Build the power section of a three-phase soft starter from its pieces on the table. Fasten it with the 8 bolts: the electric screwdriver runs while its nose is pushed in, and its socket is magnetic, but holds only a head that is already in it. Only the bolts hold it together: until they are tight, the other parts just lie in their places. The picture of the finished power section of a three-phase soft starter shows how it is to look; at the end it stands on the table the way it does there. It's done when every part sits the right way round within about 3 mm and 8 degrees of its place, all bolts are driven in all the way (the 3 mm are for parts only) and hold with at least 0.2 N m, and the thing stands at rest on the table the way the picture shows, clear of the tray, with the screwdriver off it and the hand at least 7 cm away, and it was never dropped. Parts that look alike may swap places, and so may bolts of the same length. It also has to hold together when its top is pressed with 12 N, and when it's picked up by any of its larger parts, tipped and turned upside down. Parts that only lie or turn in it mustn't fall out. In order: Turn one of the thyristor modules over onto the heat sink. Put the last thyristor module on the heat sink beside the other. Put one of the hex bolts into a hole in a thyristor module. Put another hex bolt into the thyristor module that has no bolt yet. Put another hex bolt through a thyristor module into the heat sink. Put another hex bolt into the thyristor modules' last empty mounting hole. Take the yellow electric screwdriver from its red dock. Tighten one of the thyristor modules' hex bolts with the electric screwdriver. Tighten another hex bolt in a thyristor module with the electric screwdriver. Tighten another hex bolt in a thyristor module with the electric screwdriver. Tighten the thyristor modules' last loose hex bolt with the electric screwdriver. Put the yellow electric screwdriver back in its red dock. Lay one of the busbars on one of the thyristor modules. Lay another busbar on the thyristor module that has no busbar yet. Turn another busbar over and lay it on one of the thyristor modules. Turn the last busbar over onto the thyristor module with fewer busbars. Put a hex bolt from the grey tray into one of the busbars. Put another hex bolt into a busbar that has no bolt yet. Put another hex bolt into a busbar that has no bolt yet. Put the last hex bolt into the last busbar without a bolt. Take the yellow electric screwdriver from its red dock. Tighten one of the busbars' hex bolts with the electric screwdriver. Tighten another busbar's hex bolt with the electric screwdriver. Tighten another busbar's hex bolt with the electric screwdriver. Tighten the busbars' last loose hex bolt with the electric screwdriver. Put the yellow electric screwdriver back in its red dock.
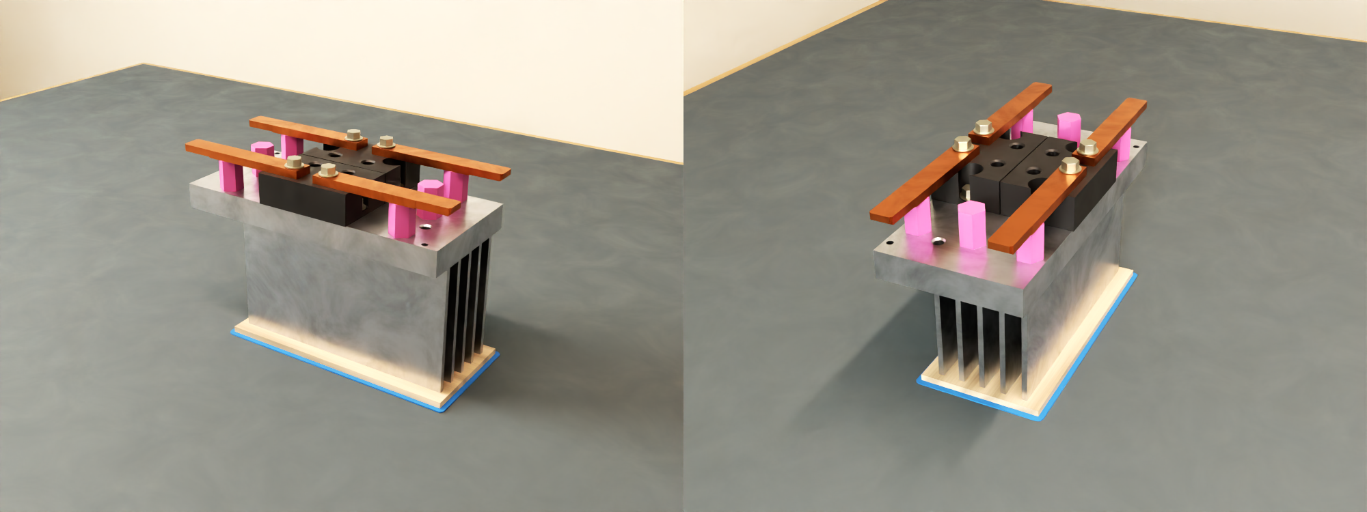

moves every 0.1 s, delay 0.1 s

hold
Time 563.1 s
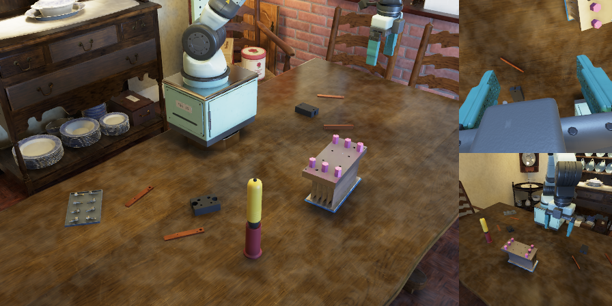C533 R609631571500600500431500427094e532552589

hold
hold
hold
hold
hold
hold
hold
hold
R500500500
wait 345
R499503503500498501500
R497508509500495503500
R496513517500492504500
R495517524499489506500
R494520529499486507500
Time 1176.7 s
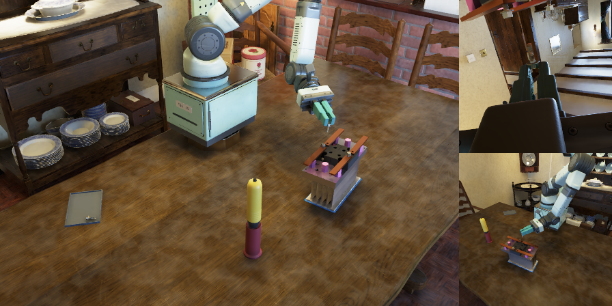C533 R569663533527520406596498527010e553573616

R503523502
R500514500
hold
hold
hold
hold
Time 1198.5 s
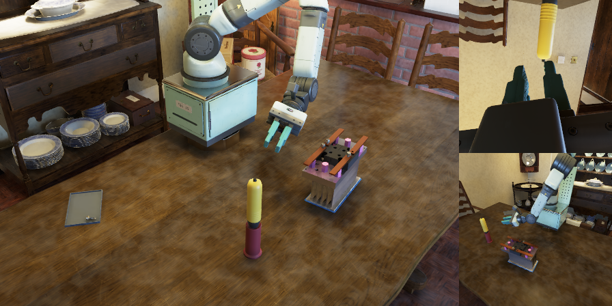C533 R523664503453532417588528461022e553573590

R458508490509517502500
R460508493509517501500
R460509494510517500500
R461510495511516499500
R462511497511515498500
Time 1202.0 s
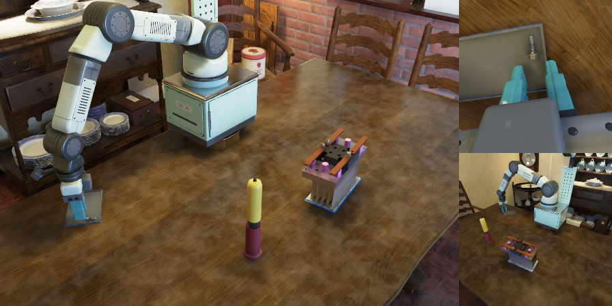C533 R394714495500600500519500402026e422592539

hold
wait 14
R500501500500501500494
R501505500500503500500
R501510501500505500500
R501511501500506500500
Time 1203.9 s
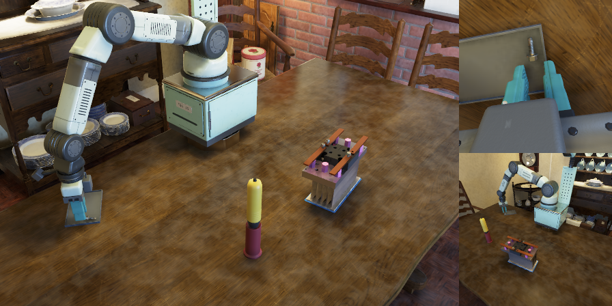C533 R394715495500600500517500401020e422593539

R501510501500505500500
hold
hold
R500500500500500500480
hold
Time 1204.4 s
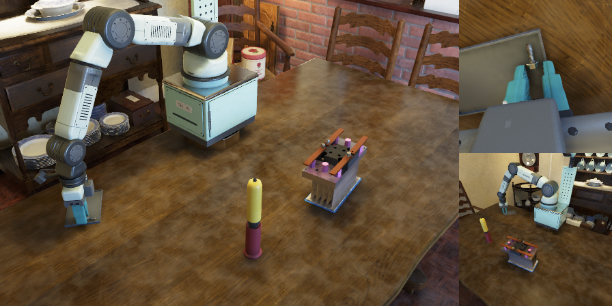C533 R394718495500600500511500401020e422595538

hold
hold
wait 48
R500498500
R500490501
R503483500
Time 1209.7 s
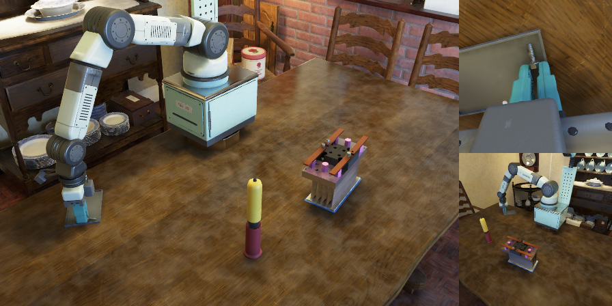C533 R394718495500600500511500401010e422595538

R513480496
R527485493
R538492491
R545499490
R546503489
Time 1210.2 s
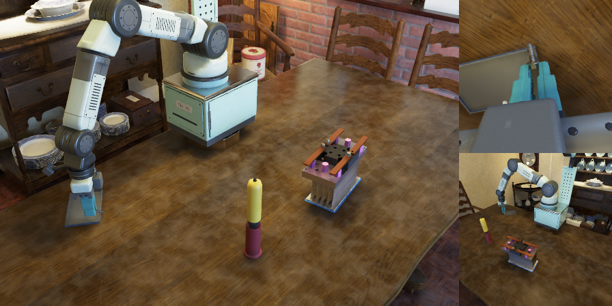C533 R404710493500600500511500401010e428587537

R542504488
R531509491
R520514495
R509517499e506512490
R502515500
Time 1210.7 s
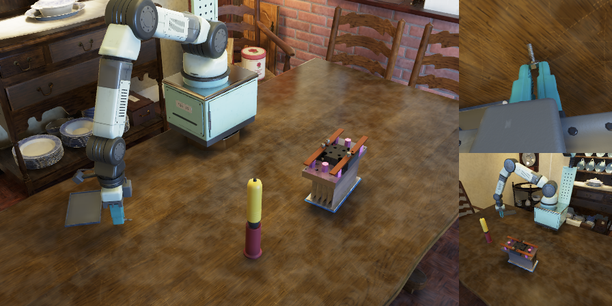C533 R423714489500600500511500401010e439587530

hold
R500502500
R500500500
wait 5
R500501500
hold
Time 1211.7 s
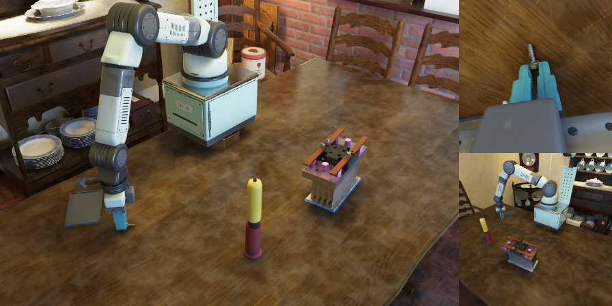C533 R423718489500600500511500401010e440590528

R500502500
R501503500
hold
R500500500
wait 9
R501500500500500500516
hold
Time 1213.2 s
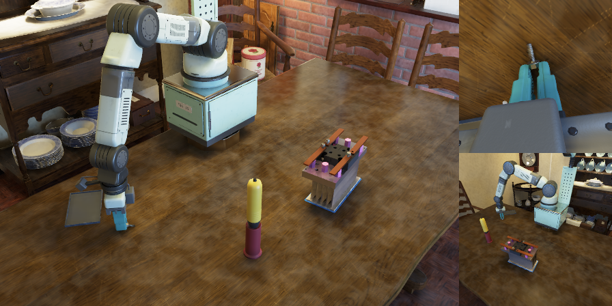C533 R423719489500600500511500401010e439591528

hold
hold
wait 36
R500495500
R500489500500500499500
R499487500501500496500
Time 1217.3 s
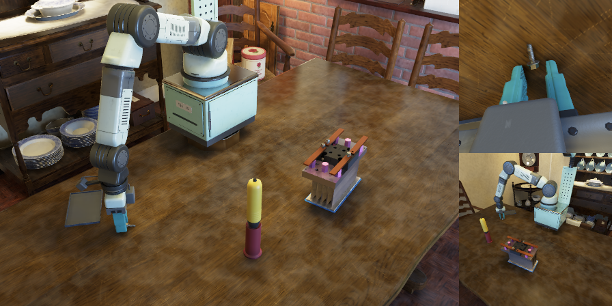C533 R423718489500600500511500401026e440590528

R498490500501500493500
R498495500501500492500
R499499499501500493500
R500500499501500495500
hold
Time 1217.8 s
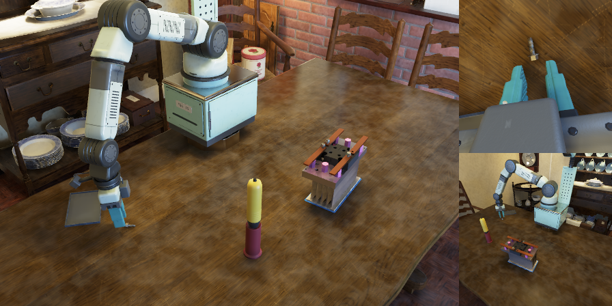C533 R423714488510599502511500401026e433589532

hold
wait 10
R500501500500500500494
R500505501
R500510501500499500500
R500512501500498500500
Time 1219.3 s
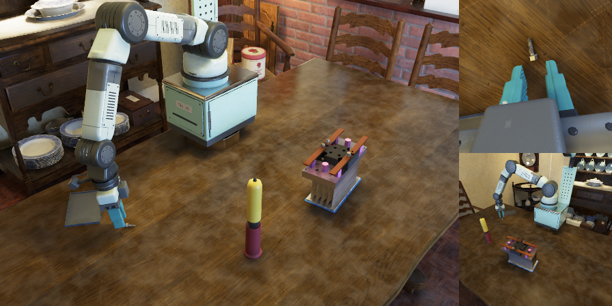C533 R423715488513599502511501401022e432591532

R500511500
R500507500
hold
R500500500
R500500500500499500480
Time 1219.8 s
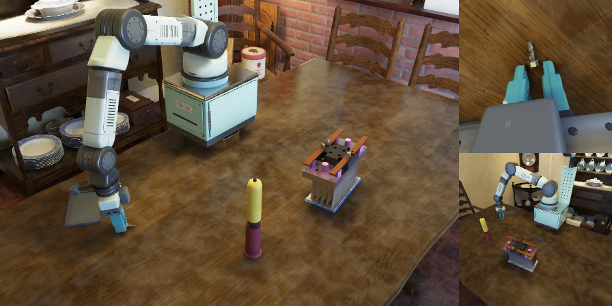C533 R423719489513599502513501401020e431594531

hold
hold
hold
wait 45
R500495500
R500486500
